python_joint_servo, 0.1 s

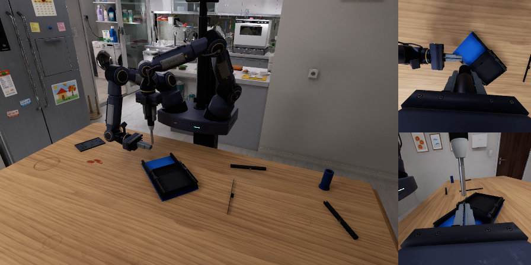R joints 10 68 -19 92 72 87 14, 449 -92 115, 0 100 -10, 100 0 1, 3. L joints -31 46 13 79 -26 72 52, 452 -68 283, -1 0 -100, 1 100 0, 32. Torso joints 551. Base. Camera 1301 503 723, -83 -32 -46, -37 93 3
right.servo_j([0.179, 1.193, -0.337, 1.611, 1.263, 1.525, 0.247])
right.gripper.move(0.003)
left.servo_j([-0.534, 0.799, 0.223, 1.383, -0.447, 1.249, 0.909])
left.gripper.move(0.032)
torso.move(0.551)
base.move(0.000, 0.000, 0.000)

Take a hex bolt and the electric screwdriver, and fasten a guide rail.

right.gripper.move(0.005)
left.servo_j([-0.534, 0.797, 0.222, 1.385, -0.448, 1.246, 0.911])
left.gripper.move(0.000)
